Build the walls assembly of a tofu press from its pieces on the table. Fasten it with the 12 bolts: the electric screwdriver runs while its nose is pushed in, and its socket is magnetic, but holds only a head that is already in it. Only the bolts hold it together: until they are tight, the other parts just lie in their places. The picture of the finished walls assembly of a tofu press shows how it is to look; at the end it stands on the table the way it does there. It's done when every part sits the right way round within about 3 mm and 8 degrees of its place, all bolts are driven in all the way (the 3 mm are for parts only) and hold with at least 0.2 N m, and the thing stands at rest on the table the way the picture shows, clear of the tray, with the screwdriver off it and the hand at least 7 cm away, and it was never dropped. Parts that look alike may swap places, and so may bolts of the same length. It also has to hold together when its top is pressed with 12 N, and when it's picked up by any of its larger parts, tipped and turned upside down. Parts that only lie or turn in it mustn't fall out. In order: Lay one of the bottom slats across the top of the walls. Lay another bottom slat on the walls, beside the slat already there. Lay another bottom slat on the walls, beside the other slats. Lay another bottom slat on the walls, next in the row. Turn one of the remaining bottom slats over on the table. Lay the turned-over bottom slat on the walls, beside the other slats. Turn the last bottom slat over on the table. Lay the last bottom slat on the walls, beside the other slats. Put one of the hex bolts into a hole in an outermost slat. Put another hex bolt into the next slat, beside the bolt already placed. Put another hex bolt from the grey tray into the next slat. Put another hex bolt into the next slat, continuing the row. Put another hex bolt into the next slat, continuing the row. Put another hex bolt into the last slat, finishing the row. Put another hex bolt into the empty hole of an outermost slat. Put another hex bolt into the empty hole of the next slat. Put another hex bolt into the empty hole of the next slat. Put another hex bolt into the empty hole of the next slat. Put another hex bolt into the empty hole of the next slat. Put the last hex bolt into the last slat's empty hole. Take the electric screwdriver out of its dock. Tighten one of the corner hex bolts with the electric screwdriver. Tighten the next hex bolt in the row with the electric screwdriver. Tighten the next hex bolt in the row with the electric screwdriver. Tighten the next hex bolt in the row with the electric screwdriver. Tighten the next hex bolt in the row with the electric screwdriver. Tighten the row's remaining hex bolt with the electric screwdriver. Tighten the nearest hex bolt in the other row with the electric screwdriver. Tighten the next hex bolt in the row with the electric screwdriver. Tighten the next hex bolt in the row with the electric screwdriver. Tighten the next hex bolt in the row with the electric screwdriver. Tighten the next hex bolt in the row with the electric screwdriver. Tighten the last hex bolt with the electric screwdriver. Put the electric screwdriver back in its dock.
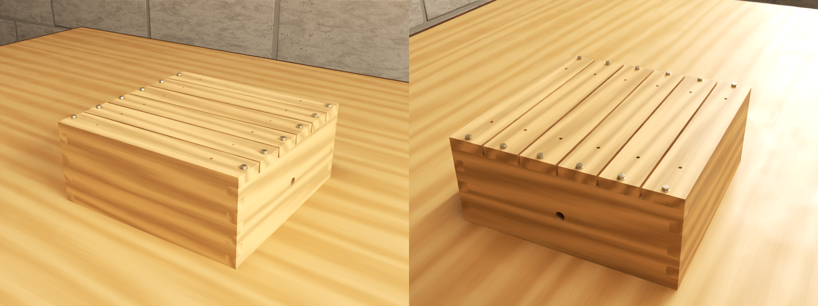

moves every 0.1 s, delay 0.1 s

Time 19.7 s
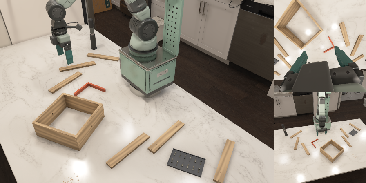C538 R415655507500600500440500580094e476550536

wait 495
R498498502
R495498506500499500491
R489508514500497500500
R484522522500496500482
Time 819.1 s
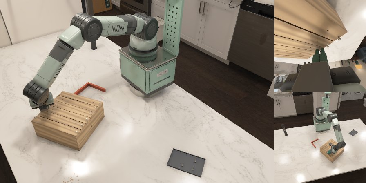C538 R390700473482582555406502466006e449607488

hold
hold
hold
hold
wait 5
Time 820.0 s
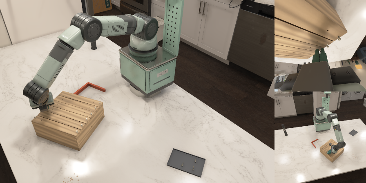C538 R390700473482582555406502466006e449607488

hold
hold
hold
hold
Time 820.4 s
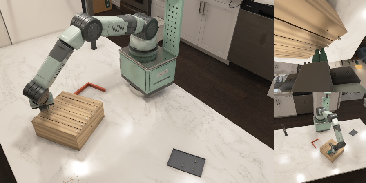C538 R390700473482582555406502466006e449607488

hold
hold
hold
hold
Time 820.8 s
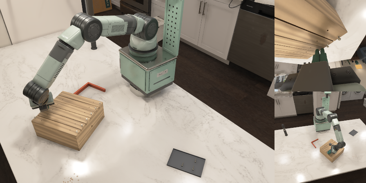C538 R390700473482582555406502466006e449607488

hold
hold
hold
hold
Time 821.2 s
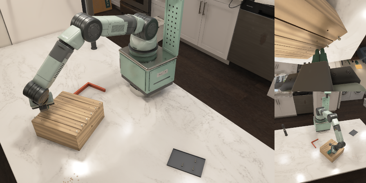C538 R390700473482582555406502466006e449607488

hold
hold
hold
hold
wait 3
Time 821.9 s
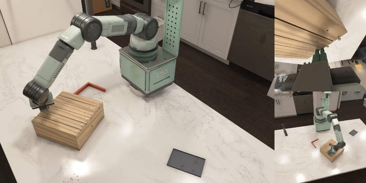C538 R390700473482582555406502466006e449607488

hold
hold
hold
hold
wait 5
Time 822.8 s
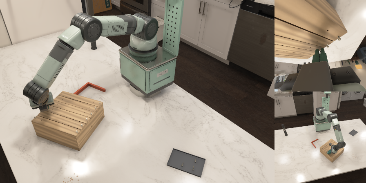C538 R390700473482582555406502466006e449607488

hold
hold
hold
hold
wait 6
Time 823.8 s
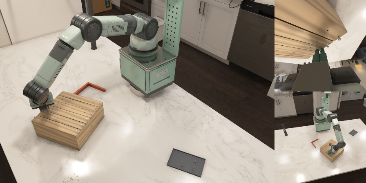C538 R390700473482582555406502466006e449607488

hold
hold
hold
hold
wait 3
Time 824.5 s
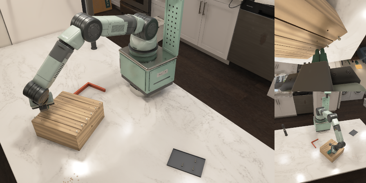C538 R390700473482582555406502466006e449607488

hold
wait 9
R501500500
R501498499
R501497499
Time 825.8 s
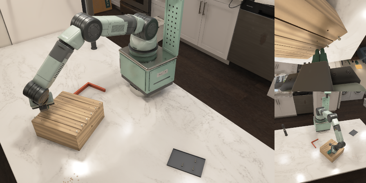C538 R391700473483582555406503466006e449607488

R501497498
hold
hold
hold
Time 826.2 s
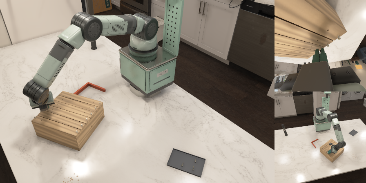C538 R391699473483582555406503466006e449606488

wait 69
R500501500
R500502500
R500502500
R500502500
R500502500
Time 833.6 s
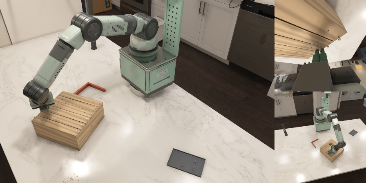C538 R391700473483582555406503466006e449606488

R500502500
R500503500
R500503500
R500502500
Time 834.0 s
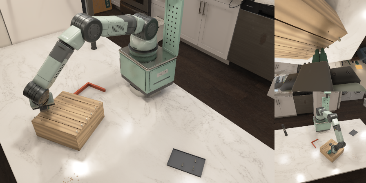C538 R391701473483582555406503466006e449607488

R500502500
R500503500
hold
hold
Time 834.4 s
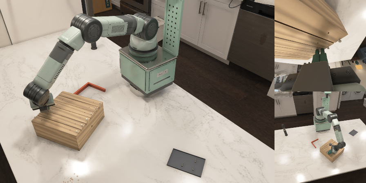C538 R391701473483582555406503466006e449608488

hold
hold
hold
hold
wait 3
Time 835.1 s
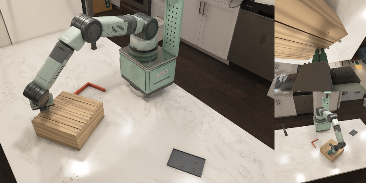C538 R391701472483582555406503466006e449608488

hold
hold
hold
hold
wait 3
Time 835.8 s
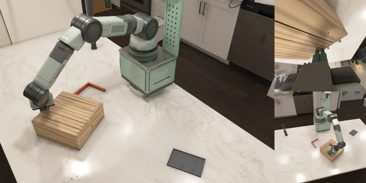C538 R391701472483582555406503466006e449608488

hold
hold
hold
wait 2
R500503500500500500515
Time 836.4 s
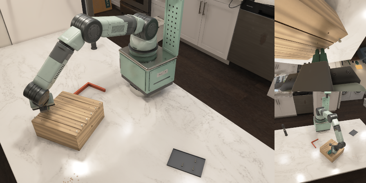C538 R391701472483582555406503466006e449608488

R500503500500500500506
hold
hold
hold
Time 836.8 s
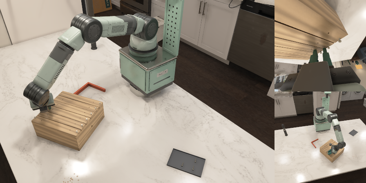C538 R391701472482582555406502466013e449608488

hold
R501503501
R501502502
R501501502
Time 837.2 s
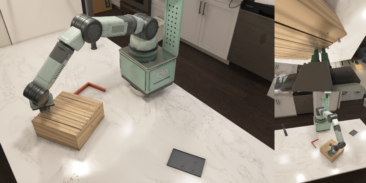C538 R391701472482582555406502466012e449608488

hold
R501501501
hold
hold
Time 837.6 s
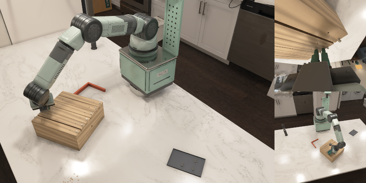C538 R391701473482582555406502466012e449607488

hold
hold
hold
hold
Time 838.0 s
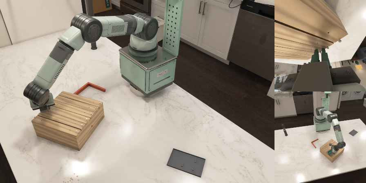C538 R391701473482582555406502466012e449607488

hold
hold
hold
hold
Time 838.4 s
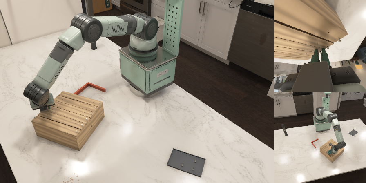C538 R391701473482582555406502466012e449607488

hold
hold
hold
hold
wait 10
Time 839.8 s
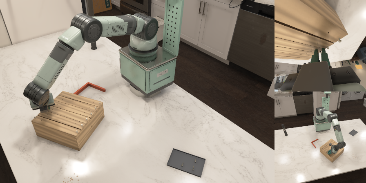C538 R391701473482582555406502466012e449607488

hold
hold
hold
hold
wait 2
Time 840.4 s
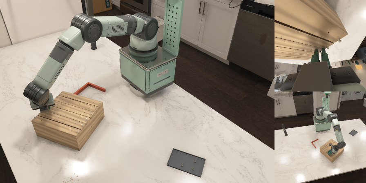C538 R391701473482582555406502466012e449607488

hold
hold
hold
hold
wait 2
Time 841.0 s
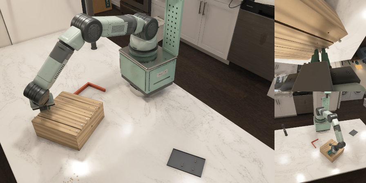C538 R391701473482582555406502466012e449607488

hold
hold
hold
hold
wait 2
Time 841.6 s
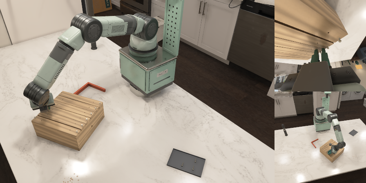C538 R391701473482582555406502466012e449607488

hold
hold
hold
hold
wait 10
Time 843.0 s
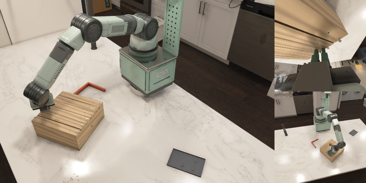C538 R391701473482582555406502466012e449607488

hold
hold
hold
hold
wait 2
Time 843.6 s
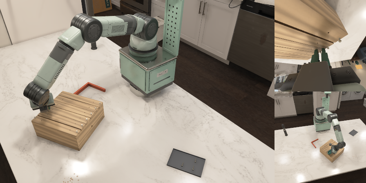C538 R391701473482582555406502466012e449607488

hold
hold
hold
hold
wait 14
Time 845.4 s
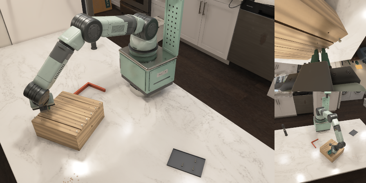C538 R391701473482582555406502466012e449607488

hold
hold
hold
hold
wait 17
